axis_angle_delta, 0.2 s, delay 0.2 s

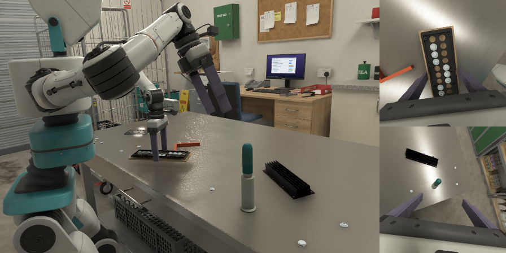R 471 -367 321, 31 -22 -92, -8 -98 21, 128. L 402 123 42, 0 0 -100, -55 -83 0, 96. Base. Camera 165 -1086 472, 29 92 -25, 95 -31 -6

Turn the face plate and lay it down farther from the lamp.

right position: 0.0 0.0 0.0
left position: -0.5 0.1 -2.3; rotation: 0.01 0.00 -1.00 10.9; gripper: 8.6
base: 0.0 0.0 0.0
